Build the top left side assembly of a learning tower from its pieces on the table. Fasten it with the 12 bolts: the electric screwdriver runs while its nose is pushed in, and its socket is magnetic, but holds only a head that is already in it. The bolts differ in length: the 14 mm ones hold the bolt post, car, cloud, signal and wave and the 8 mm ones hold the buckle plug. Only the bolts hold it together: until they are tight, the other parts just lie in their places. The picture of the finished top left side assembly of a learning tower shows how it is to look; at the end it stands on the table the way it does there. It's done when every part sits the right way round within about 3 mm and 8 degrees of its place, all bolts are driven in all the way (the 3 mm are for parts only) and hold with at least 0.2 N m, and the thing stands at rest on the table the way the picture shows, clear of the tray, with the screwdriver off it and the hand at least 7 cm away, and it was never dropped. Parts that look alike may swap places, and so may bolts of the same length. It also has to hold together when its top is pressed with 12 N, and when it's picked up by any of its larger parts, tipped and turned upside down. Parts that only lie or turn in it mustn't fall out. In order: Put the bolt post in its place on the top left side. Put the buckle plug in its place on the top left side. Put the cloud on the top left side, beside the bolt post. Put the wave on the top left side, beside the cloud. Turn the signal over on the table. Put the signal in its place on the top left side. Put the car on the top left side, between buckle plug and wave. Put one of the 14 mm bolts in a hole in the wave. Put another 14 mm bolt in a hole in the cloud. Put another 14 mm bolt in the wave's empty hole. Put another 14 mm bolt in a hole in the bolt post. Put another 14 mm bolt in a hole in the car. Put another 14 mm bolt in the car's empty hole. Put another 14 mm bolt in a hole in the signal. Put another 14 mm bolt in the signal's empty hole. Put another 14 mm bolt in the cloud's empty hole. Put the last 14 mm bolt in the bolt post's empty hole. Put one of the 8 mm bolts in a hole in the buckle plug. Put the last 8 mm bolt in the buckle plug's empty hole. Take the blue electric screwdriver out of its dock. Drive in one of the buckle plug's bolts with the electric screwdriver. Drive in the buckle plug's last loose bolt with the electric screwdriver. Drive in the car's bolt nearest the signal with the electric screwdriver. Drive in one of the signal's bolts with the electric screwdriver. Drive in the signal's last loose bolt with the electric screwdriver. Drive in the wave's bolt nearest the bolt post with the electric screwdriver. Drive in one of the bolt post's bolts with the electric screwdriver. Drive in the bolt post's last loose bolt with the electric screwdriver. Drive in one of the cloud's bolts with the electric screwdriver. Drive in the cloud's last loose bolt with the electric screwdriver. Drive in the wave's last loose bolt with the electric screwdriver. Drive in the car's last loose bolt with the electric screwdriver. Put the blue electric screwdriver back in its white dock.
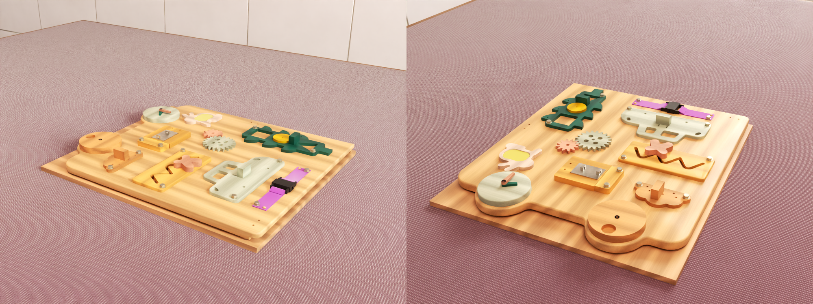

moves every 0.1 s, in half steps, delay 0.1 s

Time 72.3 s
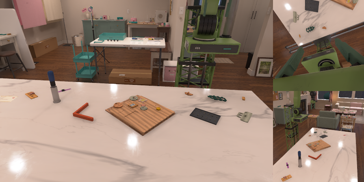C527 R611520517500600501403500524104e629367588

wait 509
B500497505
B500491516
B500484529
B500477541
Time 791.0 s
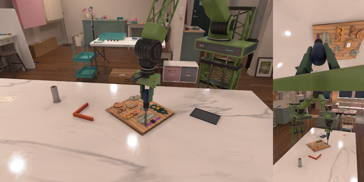C527 R513609434500600500420499559034e560454486

hold
hold
hold
R501510502
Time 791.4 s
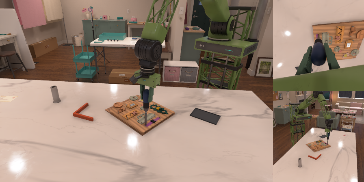C527 R513609434500600500420499559034e560454486

hold
hold
R500508500
hold
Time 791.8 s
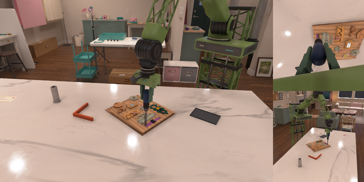C527 R513610434499600500420500559034e560454486

R500510500
hold
hold
hold
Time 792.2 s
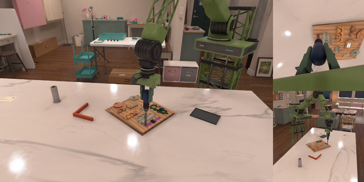C527 R513610434500600500420500559034e560454486

hold
R500510500
hold
hold
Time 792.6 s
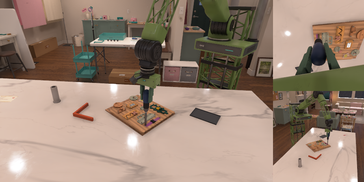C527 R513610434500600500420500559034e560454486

R501510502
hold
hold
R500510500
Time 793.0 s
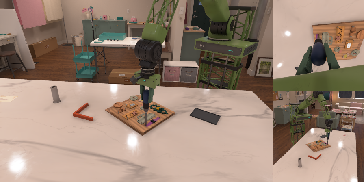C527 R513610434499600500420500559034e560454486

hold
hold
hold
hold
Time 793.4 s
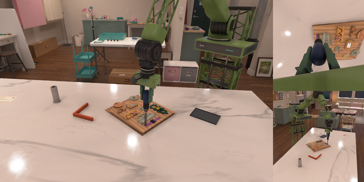C527 R513610434499600500419500559034e560454486

hold
hold
R501512502
hold
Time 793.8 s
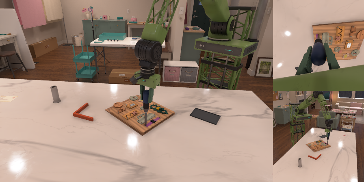C527 R513610434499600500420500559034e560454486

R500510500
hold
hold
hold
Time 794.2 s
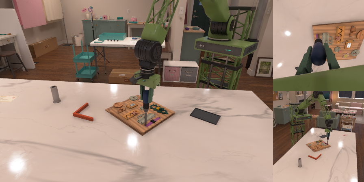C527 R513610434500600500420500559034e560455486

hold
hold
hold
hold
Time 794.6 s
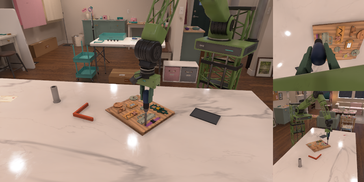C527 R513610434500600500420500559034e560454486

hold
hold
hold
hold
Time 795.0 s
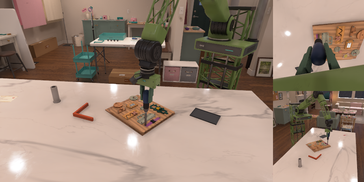C527 R513610434500600500420500559034e560454486

hold
hold
hold
hold
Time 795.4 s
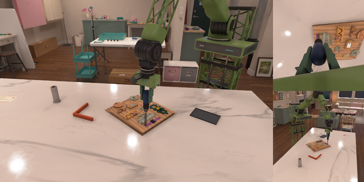C527 R513610434500600500420500559034e560454486

hold
hold
hold
hold
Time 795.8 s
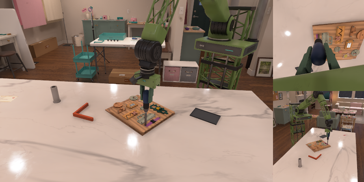C527 R513610434500600500420500559034e560454486

hold
hold
hold
hold
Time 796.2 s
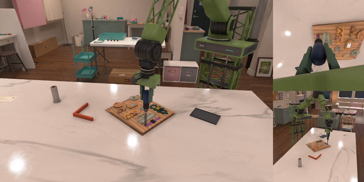C527 R513610434500600500420500559034e560454486

hold
hold
hold
hold
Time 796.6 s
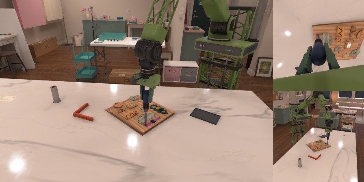C527 R513610434500600500420500559034e560454486

hold
hold
hold
hold
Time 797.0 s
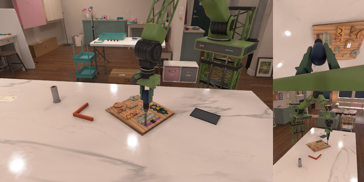C527 R513610434500600500420500559034e560454486

hold
hold
hold
hold
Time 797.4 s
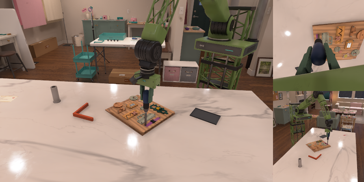C527 R513610434500600500420500559034e560454486

hold
hold
hold
hold
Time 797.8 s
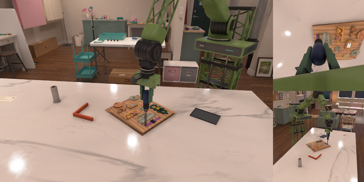C527 R513610434500600500420500559034e560454486

hold
hold
hold
hold
